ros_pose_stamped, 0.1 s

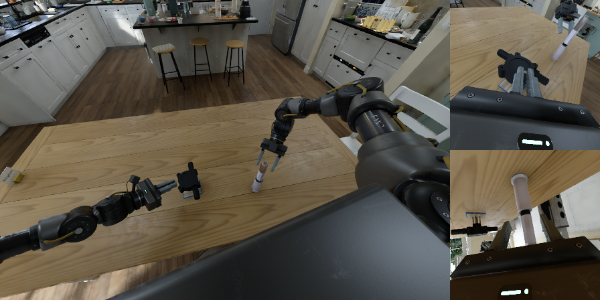R 412 -333 900, -49 59 -64, -77 -64 0, 60. L 459 80 920, 34 -86 -37, -92 -38 5, 8. Base. Camera 121 -26 1495, 59 -22 -78, -35 -94 0
right_pose: {position: {x: 0.4119, y: -0.3334, z: 0.8997}, orientation: {x: -0.819, y: 0.386, z: 0.384, w: 0.182}}
right_gripper: {position: 0.0603}
left_pose: {position: {x: 0.4588, y: 0.0800, z: 0.9198}, orientation: {x: 0.697, y: -0.448, z: 0.454, w: 0.329}}
left_gripper: {position: 0.0082}
base: {forward: 0.0000, left: 0.0000, turn_left: 0.000}

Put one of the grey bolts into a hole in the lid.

right_pose: {position: {x: 0.4117, y: -0.3334, z: 0.8999}, orientation: {x: -0.818, y: 0.387, z: 0.384, w: 0.182}}
left_pose: {position: {x: 0.4564, y: 0.0703, z: 0.9073}, orientation: {x: 0.679, y: -0.458, z: 0.472, w: 0.326}}
left_gripper: {position: 0.0000}
